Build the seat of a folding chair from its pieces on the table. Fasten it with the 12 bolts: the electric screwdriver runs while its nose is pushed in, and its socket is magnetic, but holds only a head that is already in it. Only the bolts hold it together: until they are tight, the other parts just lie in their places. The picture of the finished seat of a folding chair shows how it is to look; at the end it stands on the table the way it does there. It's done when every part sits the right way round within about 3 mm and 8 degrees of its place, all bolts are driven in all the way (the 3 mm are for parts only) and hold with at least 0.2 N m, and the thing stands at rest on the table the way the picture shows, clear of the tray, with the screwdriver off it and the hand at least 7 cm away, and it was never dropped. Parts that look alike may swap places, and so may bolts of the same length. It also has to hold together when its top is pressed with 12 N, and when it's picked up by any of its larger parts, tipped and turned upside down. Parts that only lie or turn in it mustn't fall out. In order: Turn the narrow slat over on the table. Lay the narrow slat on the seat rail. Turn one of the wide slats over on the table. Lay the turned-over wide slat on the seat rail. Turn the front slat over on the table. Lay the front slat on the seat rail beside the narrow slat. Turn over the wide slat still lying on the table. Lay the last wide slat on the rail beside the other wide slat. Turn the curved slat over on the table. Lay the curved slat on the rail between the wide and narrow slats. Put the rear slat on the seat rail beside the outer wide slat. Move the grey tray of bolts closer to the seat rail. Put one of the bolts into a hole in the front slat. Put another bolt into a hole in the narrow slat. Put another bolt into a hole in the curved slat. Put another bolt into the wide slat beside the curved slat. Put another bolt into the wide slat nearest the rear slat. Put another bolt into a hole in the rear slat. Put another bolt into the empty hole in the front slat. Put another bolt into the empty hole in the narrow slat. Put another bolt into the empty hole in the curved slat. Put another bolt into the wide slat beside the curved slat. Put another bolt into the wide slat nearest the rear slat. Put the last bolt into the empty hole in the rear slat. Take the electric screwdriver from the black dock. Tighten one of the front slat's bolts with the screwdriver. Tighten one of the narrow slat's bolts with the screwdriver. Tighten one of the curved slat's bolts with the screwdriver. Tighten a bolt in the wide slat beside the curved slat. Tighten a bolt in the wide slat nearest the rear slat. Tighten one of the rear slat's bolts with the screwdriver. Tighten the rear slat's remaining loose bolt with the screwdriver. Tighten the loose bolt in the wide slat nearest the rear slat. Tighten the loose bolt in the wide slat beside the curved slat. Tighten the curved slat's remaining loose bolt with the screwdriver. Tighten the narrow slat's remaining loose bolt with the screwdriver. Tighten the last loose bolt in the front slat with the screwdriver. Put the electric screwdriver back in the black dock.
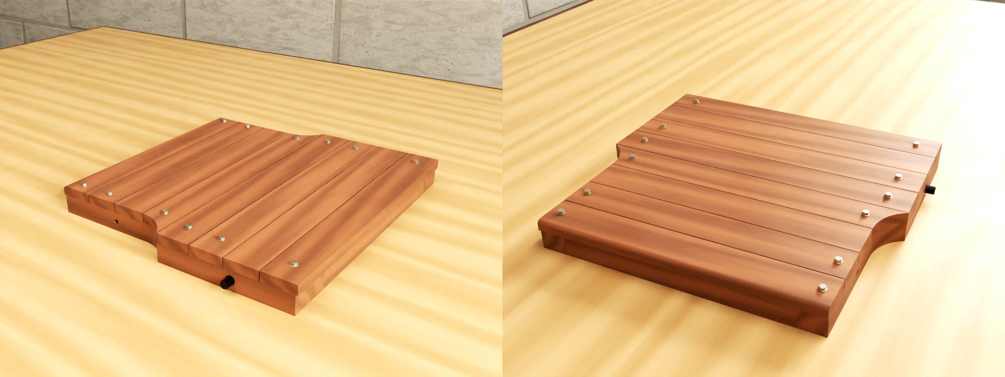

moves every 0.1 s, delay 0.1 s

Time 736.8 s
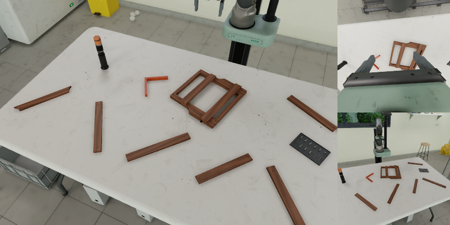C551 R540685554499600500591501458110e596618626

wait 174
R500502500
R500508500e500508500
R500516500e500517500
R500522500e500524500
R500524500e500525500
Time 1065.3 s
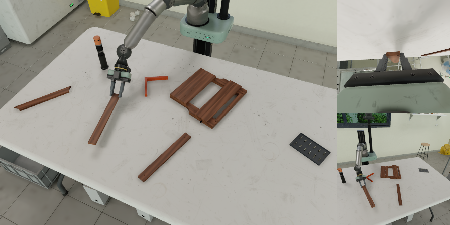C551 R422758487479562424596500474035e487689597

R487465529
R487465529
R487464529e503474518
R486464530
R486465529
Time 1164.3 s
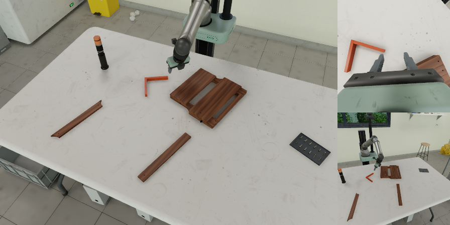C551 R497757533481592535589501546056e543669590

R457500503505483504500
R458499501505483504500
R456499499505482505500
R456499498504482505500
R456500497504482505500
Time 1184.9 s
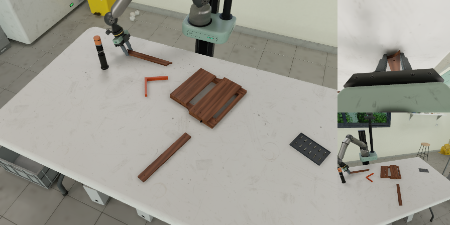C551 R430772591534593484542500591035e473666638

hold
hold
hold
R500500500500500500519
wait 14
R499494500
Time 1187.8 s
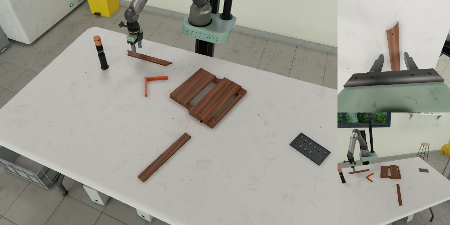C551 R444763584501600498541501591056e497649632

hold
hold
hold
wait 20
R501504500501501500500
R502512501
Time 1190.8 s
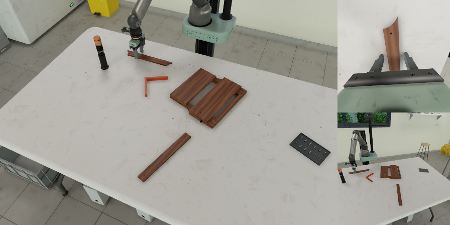C551 R445771584500600500542500591056e496652628

R500500500500500500466
hold
hold
hold
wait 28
R500496500
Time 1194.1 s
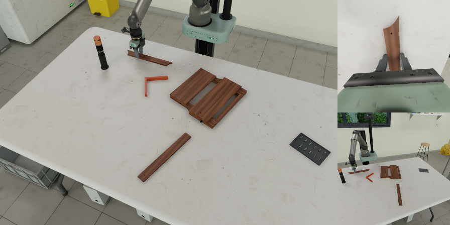C551 R445771584500600500542500591035e496652628

R500488500
R503483498500502500500
R509485494500505500500
R517489488500509500500
R526491482500513500500
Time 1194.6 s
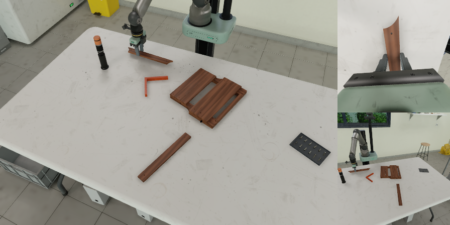C551 R448765582500600500547500588035e499649629

R532493477500516500500
R534494475500518500500
R534495476500518499500
R534496476500518499500e522497488
R534496476500518500500
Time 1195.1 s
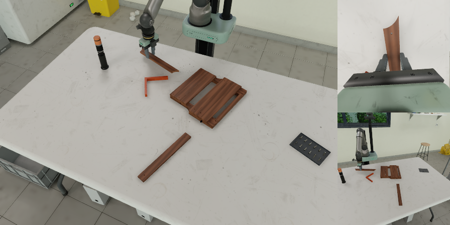C551 R465762570500600500572500569035e510646625

R535495475500517500500
R534495476500517500500
R534496476500518500500
R534497476500518499500
R534497476500518499500
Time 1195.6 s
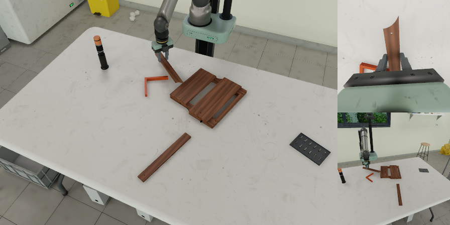C551 R484759556499600500591501541035e521646619

R533498476500518500500
R533498475499517500500
R533499475499517500500
R534499476500518500500
R536499476500518500500
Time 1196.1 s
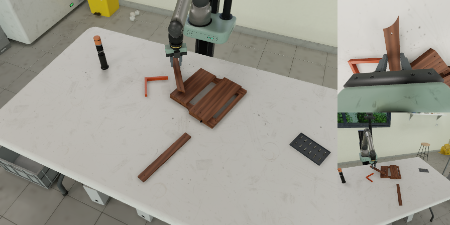C551 R503758543499600500600501508035e531648613

R536500476500518500500
R535501475500518500500
R535501475499518500500
R535501477499517500500
R534500477499517500500
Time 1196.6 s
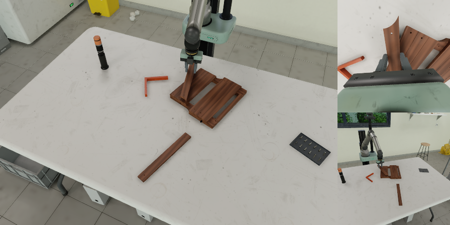C551 R520759531499600500597501476035e541652606

R534501476500518499500e523514486
R535501476500518499500
R534501475499517500500
R532501476499517500500
R527504481500514500500
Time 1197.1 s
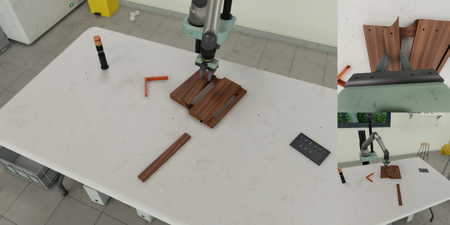C551 R541759517499600500582500443035e553660599

R517509488500508500500
R507509495499503500500
R502504499499501500500
hold
hold
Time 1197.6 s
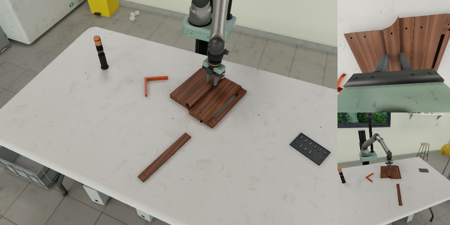C551 R547762513499600499575500434035e558665595

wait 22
R500500499
R499501497498500497500
R499503496495500494500
R498502498493501492500
R499501500493500493500
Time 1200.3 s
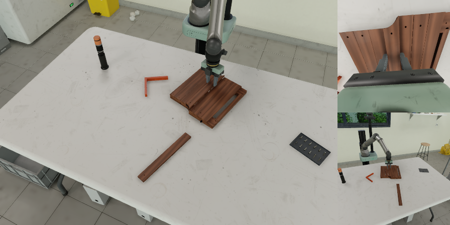C551 R547763512505600495575493434035e556664595

R499501499496500496500
R501503499
hold
R499501500
R499500500
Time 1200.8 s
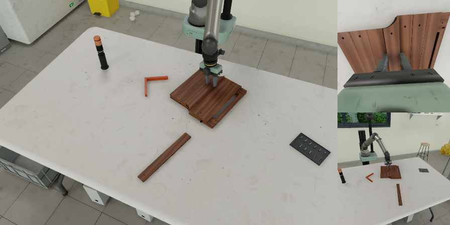C551 R547764511511599490574485434035e552662596

R499500501
R498500501
R498500501
R499500501502500503500
R500501501505500506500
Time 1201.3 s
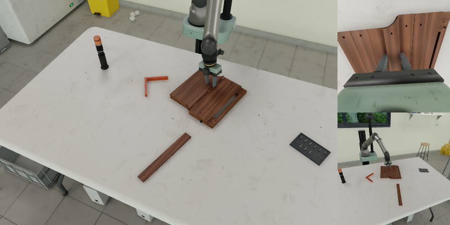C551 R546764512510599490574486434035e552662596

R500502500507500508500
R500502500507500508500
R500501500
R500502500501500501500
R500501499
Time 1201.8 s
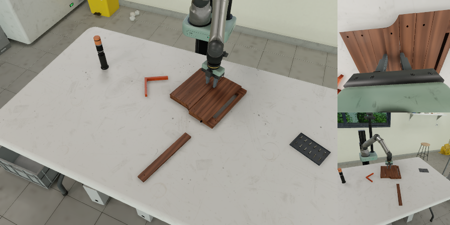C551 R546765512499600500575500434035e557667593

R500502499
hold
hold
hold
hold
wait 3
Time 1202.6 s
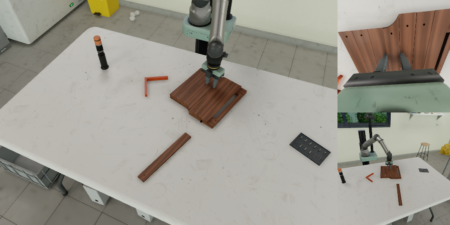C551 R546766512499600500575501434035e557667593

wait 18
R501500501
R501500502
R501500501
hold
hold
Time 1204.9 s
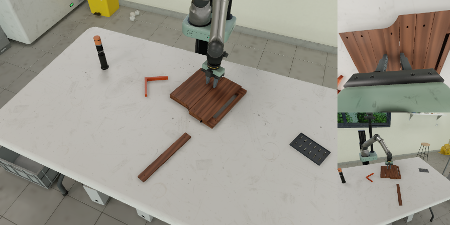C551 R547766512499600500575501434035e557667593

hold
hold
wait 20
R500500500500500500514
R500500500500500500509
hold
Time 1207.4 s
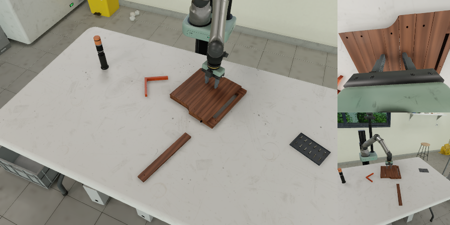C551 R547766512499600500575501434049e557667593

hold
hold
hold
hold
hold
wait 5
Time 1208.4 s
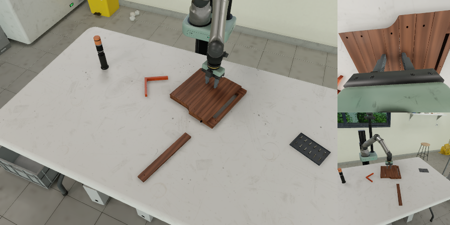C551 R547766512499600500575501434044e557667593

hold
hold
hold
hold
hold
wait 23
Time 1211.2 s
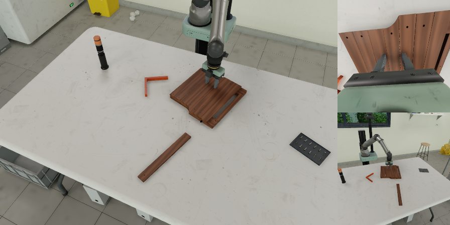C551 R547766512499600500575501434044e557667593

hold
hold
hold
hold
hold
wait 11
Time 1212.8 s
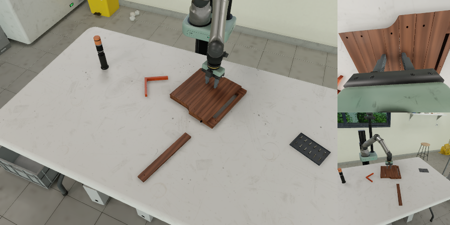C551 R547766512499600500575501434044e557667593

hold
hold
hold
hold
hold
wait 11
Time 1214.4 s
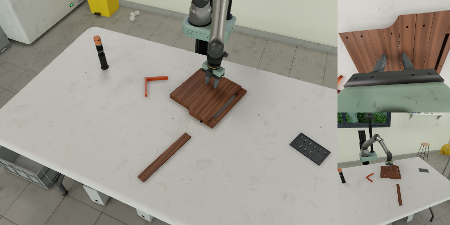C551 R547766512499600500575501434044e557667593

hold
hold
hold
hold
hold
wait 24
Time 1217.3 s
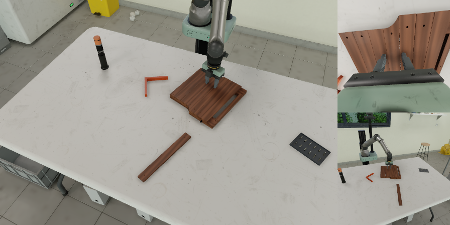C551 R547766512499600500575501434044e557667593

hold
hold
hold
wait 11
R500497500
R500490500
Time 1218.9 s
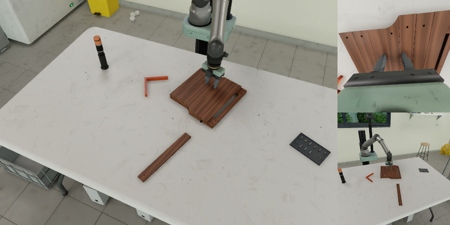C551 R547766512499600500575501434044e557667593

R499486500500499500500
R497487502502495499500
R495491503503490498512
R493495505504486498500
R492498506504484497500
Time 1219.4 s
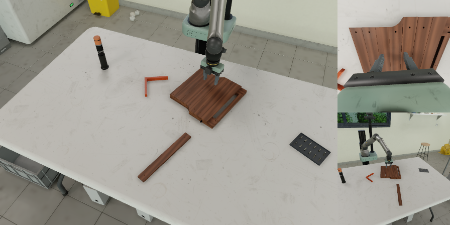C551 R545760513501600503582501442056e555665594

R490498506505483497500
R490498506505483498500
R491498506505483498500
R491498506505483498500
R491497506505483499500
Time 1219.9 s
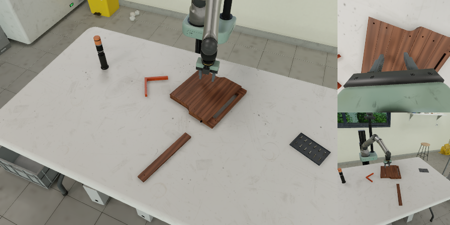C551 R541759516503599512595501468056e549666593

R490497506506484499500
R490497505506484499500
R490498505505483500500
R491498506505483500500
R491498506506483500500
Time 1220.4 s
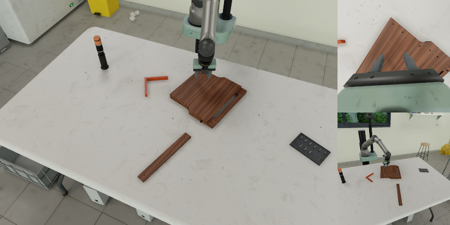C551 R535757519498597523600501504056e546668591

R490498505506483501500
R490497505505483502500
R489498506505484502500
R488498506505484502500
R488498505505483502500
